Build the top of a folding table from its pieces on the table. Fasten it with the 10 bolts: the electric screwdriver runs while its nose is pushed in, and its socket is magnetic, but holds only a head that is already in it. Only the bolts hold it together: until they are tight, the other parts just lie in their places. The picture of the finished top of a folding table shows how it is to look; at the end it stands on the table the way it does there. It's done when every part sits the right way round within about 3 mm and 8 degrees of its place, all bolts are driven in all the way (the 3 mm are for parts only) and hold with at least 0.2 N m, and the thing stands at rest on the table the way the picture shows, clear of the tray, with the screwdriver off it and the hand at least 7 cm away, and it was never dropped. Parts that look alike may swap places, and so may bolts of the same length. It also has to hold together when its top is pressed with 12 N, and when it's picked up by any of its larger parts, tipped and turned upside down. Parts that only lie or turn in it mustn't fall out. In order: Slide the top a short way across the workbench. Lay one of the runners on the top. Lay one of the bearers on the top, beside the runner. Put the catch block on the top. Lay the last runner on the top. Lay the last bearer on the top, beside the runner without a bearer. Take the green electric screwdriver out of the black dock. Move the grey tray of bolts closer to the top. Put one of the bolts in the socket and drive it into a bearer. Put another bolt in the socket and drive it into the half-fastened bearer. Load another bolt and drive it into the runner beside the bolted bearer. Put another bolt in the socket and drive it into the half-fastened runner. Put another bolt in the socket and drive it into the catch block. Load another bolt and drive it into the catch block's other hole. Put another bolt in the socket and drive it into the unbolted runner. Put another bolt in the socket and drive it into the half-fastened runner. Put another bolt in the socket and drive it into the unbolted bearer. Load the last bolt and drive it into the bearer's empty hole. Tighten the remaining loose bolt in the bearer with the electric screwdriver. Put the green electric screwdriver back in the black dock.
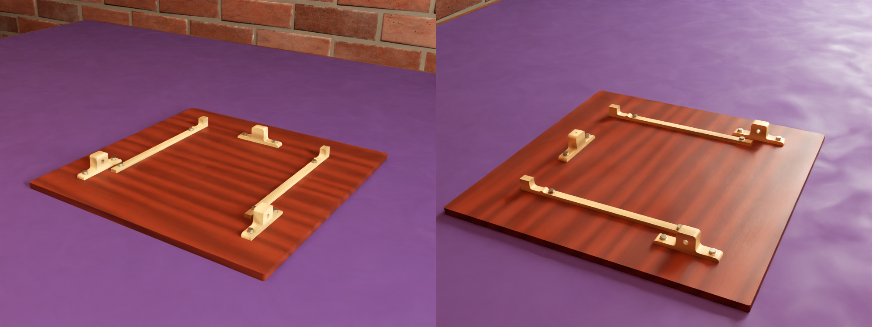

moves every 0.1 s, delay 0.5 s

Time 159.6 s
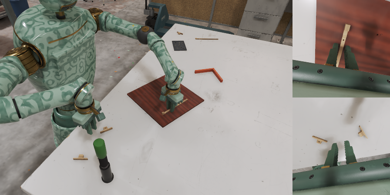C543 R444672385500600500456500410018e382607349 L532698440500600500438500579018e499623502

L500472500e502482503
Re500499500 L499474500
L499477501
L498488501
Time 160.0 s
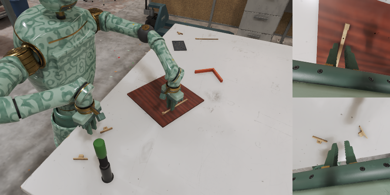C543 R444672385500600500456500410018e382607349 L532694440500600500438500579018e500621503

L501492500
hold
hold
hold
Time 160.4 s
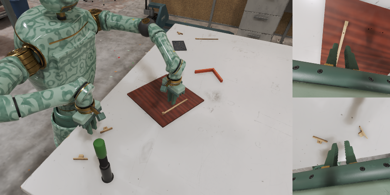C543 R444672385500600500456500410018e382606350 L531683440500600500438500579018e501614504

hold
hold
hold
hold
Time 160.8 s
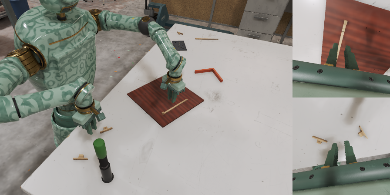C543 R444672385500600500456500410018e382607349 L532680440500600500438500579018e501612504

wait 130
R498499500
R494499500
R489499500
R482500499
R478500498
R476499498
R478498498
R483499499
